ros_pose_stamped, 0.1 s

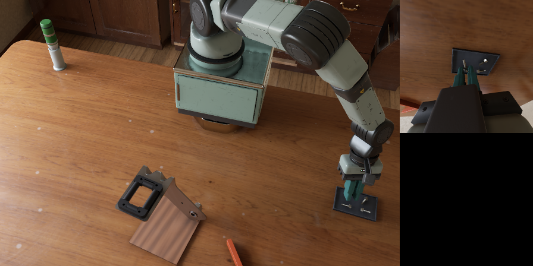R 242 418 40, 23 7 -97, -29 96 0, 11. Camera 923 170 1002, -62 -16 -77, -26 96 1
pose: {position: {x: 0.2415, y: 0.4175, z: 0.0404}, orientation: {x: -0.143, y: 0.982, z: 0.017, w: 0.121}}
gripper: {position: 0.0107}

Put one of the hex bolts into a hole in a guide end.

pose: {position: {x: 0.2585, y: 0.3886, z: 0.0617}, orientation: {x: -0.098, y: 0.984, z: 0.012, w: 0.149}}
gripper: {position: 0.0004}
